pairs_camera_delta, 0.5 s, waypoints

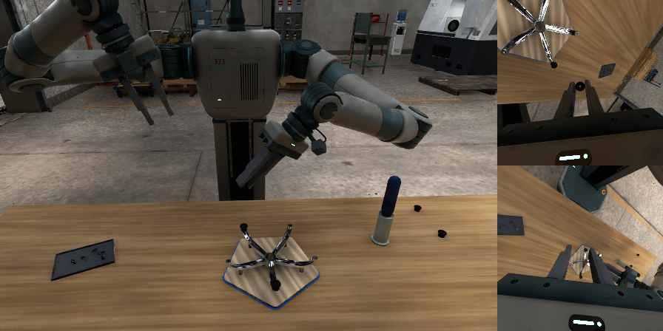R -216 -123 709, 32 76 56, 88 -46 13, 40. L -7 40 730, -64 69 35, -62 -19 -76, 22. Camera 586, -1 -89 -46

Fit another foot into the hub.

R: position x=-124 y=+104 z=-7 rotation rx=-4.5 ry=-1.9 rz=+12.3 | L: position x=-33 y=+124 z=-48 rotation rx=-3.0 ry=+22.0 rz=-26.1 grip=-11
